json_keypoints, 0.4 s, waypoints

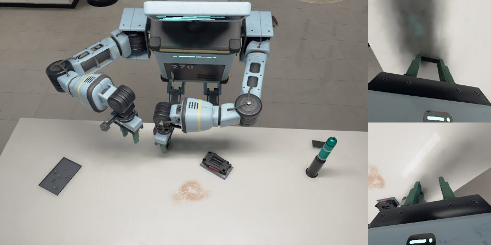R 457 -231 151, 0 0 -100, -53 -85 0, 46. L 407 -106 23, 0 0 -100, 96 -26 0, 42. Base. Camera 1127 16 1073, -63 -4 -78, -6 100 0
{"right": {"points": [457.6, -231.0, 270.5, 474.7, -203.0, 150.5, 440.0, -258.9, 150.5]}, "left": {"points": [406.8, -105.8, 143.3, 436.4, -113.7, 23.2, 376.7, -97.4, 23.4]}, "base": [0.0, 0.0, 0.000]}

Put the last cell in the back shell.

{"right": {"points": [457.5, -231.1, 270.6, 474.8, -203.0, 150.6, 440.1, -258.9, 150.6]}, "left": {"points": [408.5, -95.8, 180.5, 432.6, -105.5, 60.5, 384.1, -87.1, 60.5]}, "base": [0.0, 0.1, 0.000]}
